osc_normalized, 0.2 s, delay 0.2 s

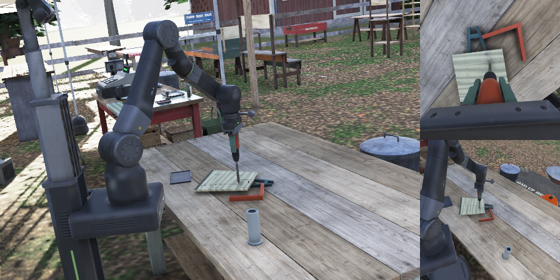R 463 286 179, 0 1 -100, -36 -93 -1, 36. Base. Camera 412 -1543 740, -3 96 -27, 99 -1 -11

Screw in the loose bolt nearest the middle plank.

[0.002, -0.004, -0.025, 0.000, 0.000, 0.000, 1.00, 0.000, 0.000, 0.000]
